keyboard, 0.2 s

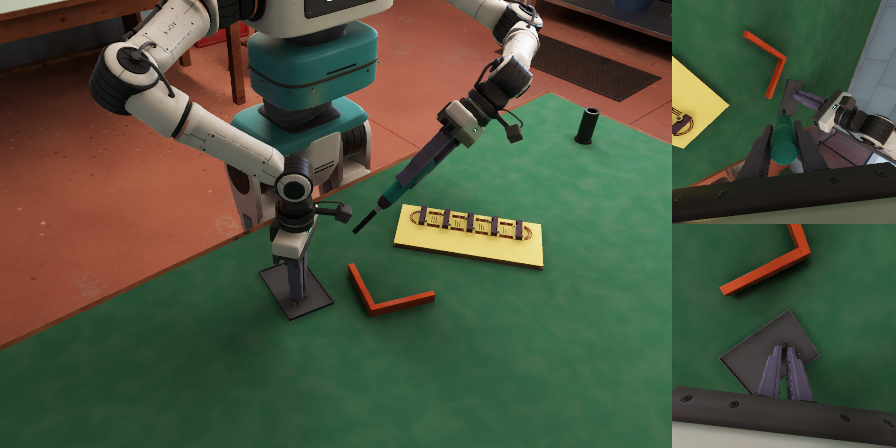R -62 830 820, 0 100 0, -24 0 -97, 9. L 145 655 940, -67 70 -24, -41 -62 -67, 35. Base. Camera 854, 1 63 78, 100 -1 0

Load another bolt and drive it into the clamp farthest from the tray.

R> f5 L> x10
